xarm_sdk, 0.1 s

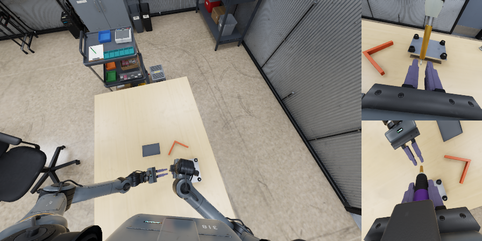R 200 39 275, -8 27 -96, 100 1 -8, 29. L 179 108 129, 25 -88 -41, -96 -28 0, 18. Base. Camera 216 4 1055, 36 2 -93, 7 -100 0
right.set_servo_cartesian([200.3, 38.7, 275.2, -175.3, -15.4, 89.2])
right.set_gripper_position(265)
left.set_servo_cartesian([178.7, 108.2, 129.1, -179.8, -65.8, -74.0])
left.set_gripper_position(166)
base.move(0.0, 0.0, 0.0)

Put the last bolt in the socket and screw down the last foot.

right.set_servo_cartesian([211.8, 30.0, 271.4, -176.0, -12.4, 89.4])
right.set_gripper_position(0)
left.set_servo_cartesian([176.2, 104.5, 129.8, -183.0, -61.7, -65.7])
left.set_gripper_position(85)
base.move(-0.1, -0.1, 0.0)
